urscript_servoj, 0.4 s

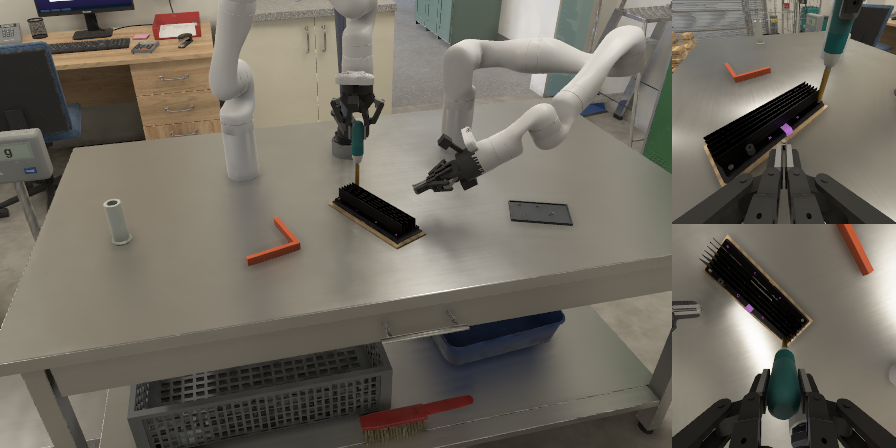R joints 50 15 -1 110 0 55 -73, 288 -40 204, 0 0 -100, -36 -93 0, 31. L joints -42 80 -70 108 20 39 87, 415 96 90, -25 -82 -52, -96 29 0, 2. Camera 1579 -364 778, -82 17 -54, 21 98 -2
servoj([0.8771, 0.2660, -0.0238, 1.9117, 0.0022, 0.9631, -1.2680]) # right
rq_move(164) # right
servoj([-0.7279, 1.4030, -1.2180, 1.8829, 0.3421, 0.6863, 1.5230]) # left
rq_move(249) # left

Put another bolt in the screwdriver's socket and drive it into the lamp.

servoj([0.8727, 0.2731, -0.0247, 1.9334, -0.0035, 0.9288, -1.2612]) # right
rq_move(255) # right
servoj([-0.5797, 1.7179, -1.3077, 1.6876, 0.2829, 0.8281, 1.6794]) # left
rq_move(255) # left
